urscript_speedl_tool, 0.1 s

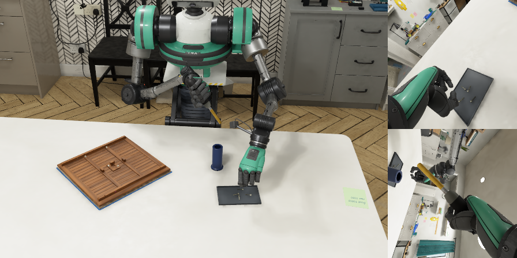R -6 770 1392, -41 18 -90, 82 -36 -44, 0, tips 35 65 103, 20 36 70, 6 35 71, -9 30 69, -21 29 69. L 175 965 1177, -1 100 0, 44 0 90, 2, tips 18 -35 107, 18 -60 108, 6 -43 74, -10 -41 66, -21 -39 59. Base. Camera 1027, 0 53 85, 100 0 0

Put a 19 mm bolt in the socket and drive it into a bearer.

speedl(in_tool([0.024, -0.043, 0.037, 0.13, 0.12, 0.64]), a=5) # right
rq_move(255) # right
set_thumb([0.000, 0.000, 0.000]) # right
set_index([0.000, 0.000, 0.000]) # right
set_middle([0.000, 0.000, 0.000]) # right
set_ring([0.000, 0.000, 0.000]) # right
set_little([0.000, 0.000, 0.000]) # right
speedl(in_tool([0.000, 0.000, 0.000, 0.00, 0.00, 0.00]), a=5) # left
rq_move(250) # left
set_thumb([0.000, 0.000, 0.000]) # left
set_index([0.000, 0.000, 0.000]) # left
set_middle([0.000, 0.000, 0.000]) # left
set_ring([0.000, 0.000, 0.000]) # left
set_little([0.000, 0.000, 0.000]) # left
set_base([0.000, 0.000, 0.00])
